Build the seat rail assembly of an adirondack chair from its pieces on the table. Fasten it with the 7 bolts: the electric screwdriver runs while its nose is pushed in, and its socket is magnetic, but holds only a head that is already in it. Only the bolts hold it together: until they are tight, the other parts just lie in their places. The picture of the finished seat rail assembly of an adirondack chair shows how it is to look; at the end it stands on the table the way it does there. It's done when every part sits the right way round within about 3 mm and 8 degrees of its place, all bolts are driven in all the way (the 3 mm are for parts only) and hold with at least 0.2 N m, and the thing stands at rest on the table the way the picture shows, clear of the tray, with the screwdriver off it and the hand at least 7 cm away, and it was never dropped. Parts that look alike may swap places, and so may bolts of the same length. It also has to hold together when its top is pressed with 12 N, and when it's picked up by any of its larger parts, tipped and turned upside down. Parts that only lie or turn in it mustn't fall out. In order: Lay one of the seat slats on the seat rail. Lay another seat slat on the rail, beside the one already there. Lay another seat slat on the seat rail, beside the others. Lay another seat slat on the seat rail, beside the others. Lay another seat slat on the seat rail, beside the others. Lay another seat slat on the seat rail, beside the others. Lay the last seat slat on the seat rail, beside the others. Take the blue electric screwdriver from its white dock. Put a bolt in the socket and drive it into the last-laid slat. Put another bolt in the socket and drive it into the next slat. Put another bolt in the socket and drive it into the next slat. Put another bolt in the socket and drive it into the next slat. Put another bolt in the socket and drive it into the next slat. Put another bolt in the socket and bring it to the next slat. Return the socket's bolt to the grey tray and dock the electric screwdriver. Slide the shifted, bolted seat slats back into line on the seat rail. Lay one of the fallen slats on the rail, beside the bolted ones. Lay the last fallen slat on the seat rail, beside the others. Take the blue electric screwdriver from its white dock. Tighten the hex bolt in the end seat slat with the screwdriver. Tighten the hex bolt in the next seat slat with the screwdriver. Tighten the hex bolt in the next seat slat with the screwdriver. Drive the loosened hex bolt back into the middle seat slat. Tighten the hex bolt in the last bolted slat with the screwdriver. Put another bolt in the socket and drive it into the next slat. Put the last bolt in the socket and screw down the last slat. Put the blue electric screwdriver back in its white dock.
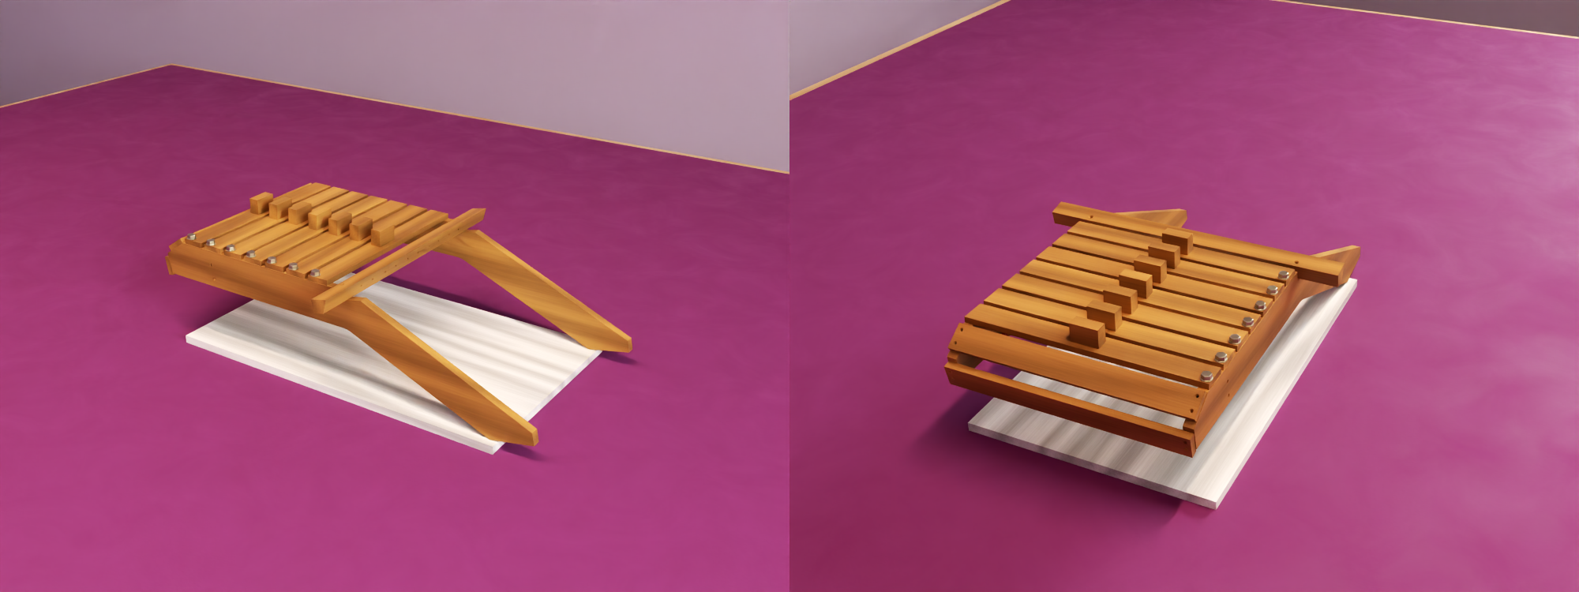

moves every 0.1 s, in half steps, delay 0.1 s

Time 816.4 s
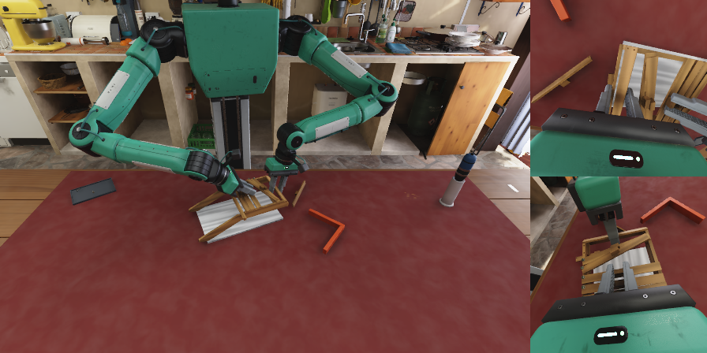C537 R490650434569567529538500408016e364606446 L510659442480598490411478459025e601590491

hold
hold
R503504505
R500502504
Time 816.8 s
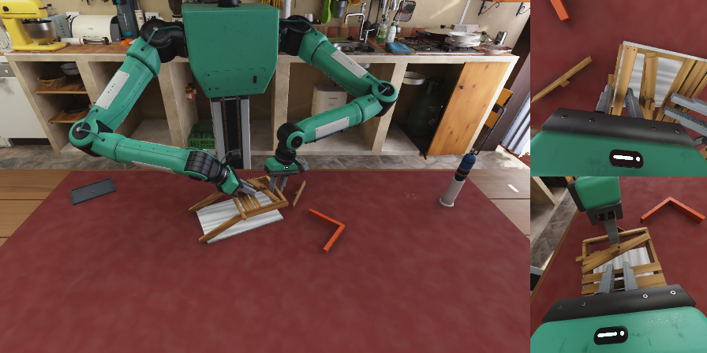C537 R490650434569567529538500408016e364606446 L510659442480598490411478459025e601590491

hold
R499502503
hold
hold
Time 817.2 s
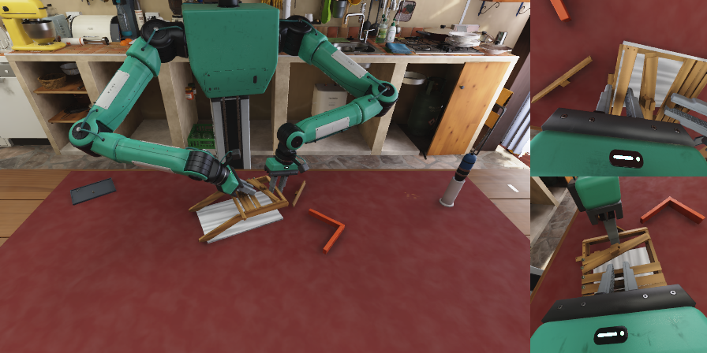C537 R490650434569567528538500408016e364606446 L510659442480597490411478459025e601590491

hold
hold
hold
R500502504501502502515
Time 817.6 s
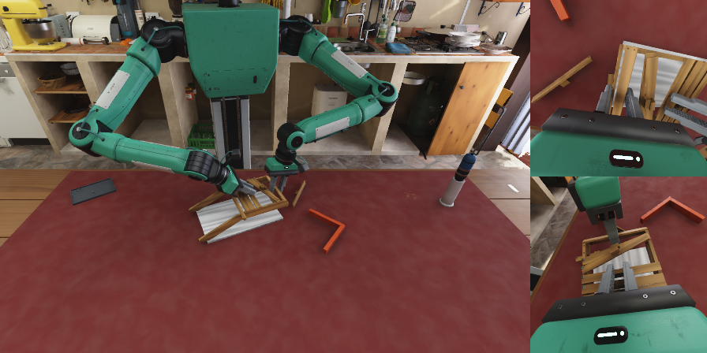C537 R490650434569567528538500408016e364606446 L510659442480597490411478459025e601590491

R500502504501502502513
R499500503
hold
hold
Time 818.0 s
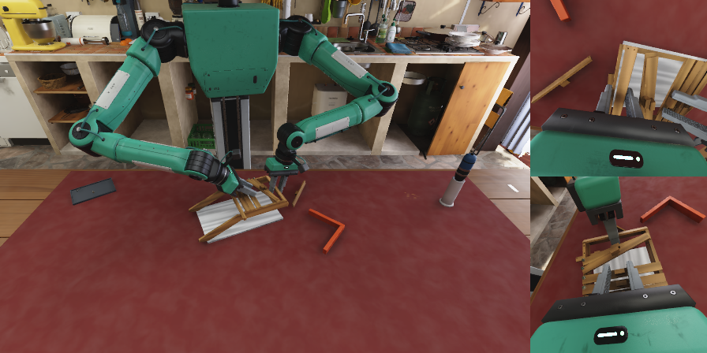C537 R490650434568567528538500407029e364606446 L510659442480597490411478459025e601590491

hold
hold
hold
hold
